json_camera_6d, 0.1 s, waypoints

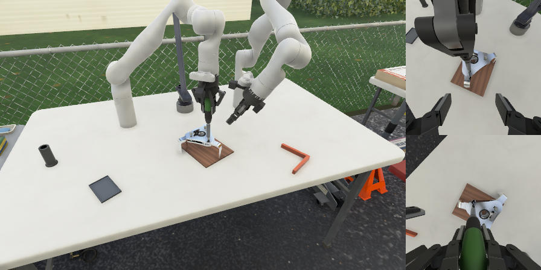R 22 -108 929, 1 82 58, -93 -21 31, 30. L 122 -75 912, -48 54 69, 46 -51 73, 76. Camera 679, 0 -82 -58
{"right": {"position": [0.022, -0.108, 0.929], "rotation": [-0.376, 0.538, -0.755, -0.927, -0.208, 0.313], "gripper": 0.030}, "left": {"position": [0.122, -0.075, 0.912], "rotation": [-0.747, -0.665, 0.002, 0.458, -0.512, 0.727], "gripper": 0.076}}

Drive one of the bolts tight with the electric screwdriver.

{"right": {"position": [0.021, -0.102, 0.931], "rotation": [-0.388, 0.533, -0.752, -0.922, -0.218, 0.321], "gripper": 0.013}, "left": {"position": [0.122, -0.075, 0.913], "rotation": [-0.740, -0.672, 0.015, 0.471, -0.502, 0.726], "gripper": 0.076}}
